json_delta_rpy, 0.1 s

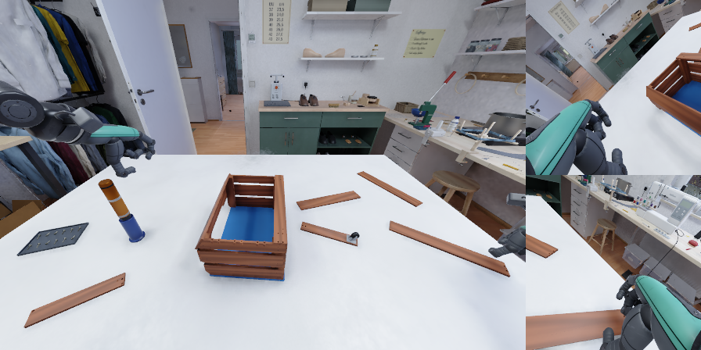R 484 -672 823, 25 15 -96, 44 -90 -2, 32, tips 15 15 108, 16 79 109, 6 43 74, -10 40 66, -21 39 59. L 555 305 1054, 16 -5 -99, -95 26 -17, 24, tips 16 -20 107, 16 -74 108, 6 -44 74, -10 -40 66, -22 -39 59. Base. Head 0 23. Camera 169 0 1275, 84 0 -54, 0 -100 0

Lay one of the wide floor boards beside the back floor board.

{"right": {"position": {"x": 4.9, "y": 6.7, "z": -1.9}, "rotation": {"roll": 1.0, "pitch": -1.2, "yaw": 5.0}}}
